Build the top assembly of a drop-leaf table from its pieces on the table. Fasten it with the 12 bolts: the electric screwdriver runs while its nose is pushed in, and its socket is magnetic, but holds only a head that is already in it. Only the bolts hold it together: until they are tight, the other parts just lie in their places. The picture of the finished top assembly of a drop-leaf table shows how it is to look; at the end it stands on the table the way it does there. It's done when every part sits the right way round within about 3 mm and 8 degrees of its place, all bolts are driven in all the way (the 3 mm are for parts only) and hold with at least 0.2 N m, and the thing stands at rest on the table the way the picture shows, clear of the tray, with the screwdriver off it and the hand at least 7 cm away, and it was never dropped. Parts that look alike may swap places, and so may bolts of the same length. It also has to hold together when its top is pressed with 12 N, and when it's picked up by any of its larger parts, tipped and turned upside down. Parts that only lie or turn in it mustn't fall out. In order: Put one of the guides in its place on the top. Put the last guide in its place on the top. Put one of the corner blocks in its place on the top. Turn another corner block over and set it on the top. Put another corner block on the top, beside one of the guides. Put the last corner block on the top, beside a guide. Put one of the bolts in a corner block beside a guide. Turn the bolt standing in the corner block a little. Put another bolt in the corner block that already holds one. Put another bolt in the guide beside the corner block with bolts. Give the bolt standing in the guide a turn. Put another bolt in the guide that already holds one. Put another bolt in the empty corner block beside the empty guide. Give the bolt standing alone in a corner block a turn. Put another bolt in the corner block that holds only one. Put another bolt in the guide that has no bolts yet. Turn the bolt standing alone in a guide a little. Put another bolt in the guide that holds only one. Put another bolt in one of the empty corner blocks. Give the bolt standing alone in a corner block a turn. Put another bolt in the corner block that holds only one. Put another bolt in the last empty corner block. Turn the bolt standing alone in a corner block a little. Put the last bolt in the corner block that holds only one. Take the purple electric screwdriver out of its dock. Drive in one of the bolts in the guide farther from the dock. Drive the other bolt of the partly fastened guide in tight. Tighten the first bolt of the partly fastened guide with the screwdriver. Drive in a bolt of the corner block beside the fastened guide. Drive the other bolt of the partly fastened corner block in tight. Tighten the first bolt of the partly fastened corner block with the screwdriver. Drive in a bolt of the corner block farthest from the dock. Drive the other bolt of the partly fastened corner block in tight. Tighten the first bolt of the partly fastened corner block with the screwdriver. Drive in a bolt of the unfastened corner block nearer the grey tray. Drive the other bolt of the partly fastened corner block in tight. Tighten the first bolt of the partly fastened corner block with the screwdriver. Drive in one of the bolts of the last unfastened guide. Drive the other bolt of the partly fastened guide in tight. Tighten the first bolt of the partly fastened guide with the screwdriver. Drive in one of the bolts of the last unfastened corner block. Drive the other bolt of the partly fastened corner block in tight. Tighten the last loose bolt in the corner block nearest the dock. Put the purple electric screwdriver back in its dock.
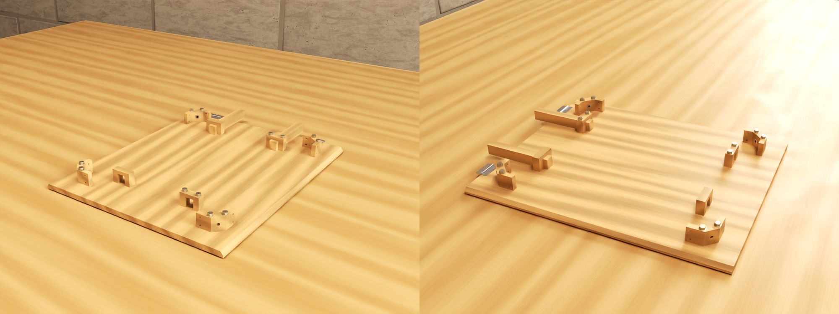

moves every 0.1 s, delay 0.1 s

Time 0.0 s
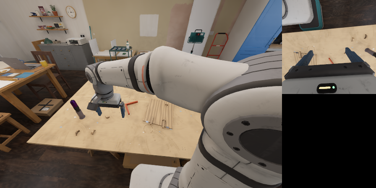C539 R463595328499600501400499509110e533516270 E505539

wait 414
E499503
E492517
E483536
E477547
E481539
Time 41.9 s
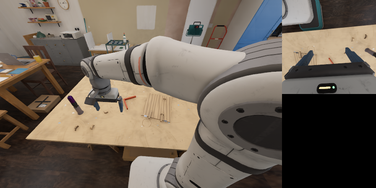C542 R461594328499600501400499507110e532515271 E504542

hold
hold
hold
hold
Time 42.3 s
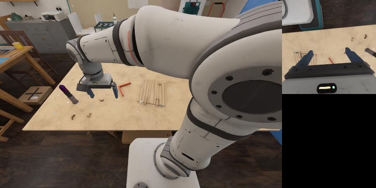C549 R455592327499600501400499500110e529513275 E500550

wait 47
R501500501 B498500494
R504500505500502500500 B494500482
R510500510500504500500 B490500466
R516500516500506500500 B486500449
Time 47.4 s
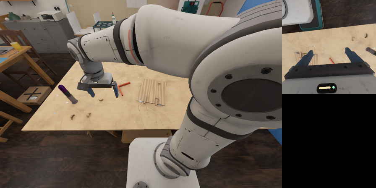C549 R456592328499600500400499501110e529513275 E500550

R520500519500507500500 B483501433
R522500520500507500500 B479502419
R522500518500507500500 B476502406
R521499516500507500500 B474502396
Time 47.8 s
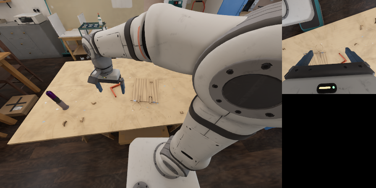C549 R463592335499600500400499510110e531512275 E500550

R519499514501506500500 B474502388
R516500512501505499500 B473503381
R512500508500504499500 B475503380
R507500506500502500500 B475504383
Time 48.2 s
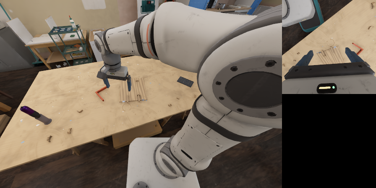C549 R471591341499600501402499518110e533512275 E500550

R498500500 B476505391
R490500494501498500500 B480503405
R489500494500496500500 B483503415
R481500488500494500500 B486505432
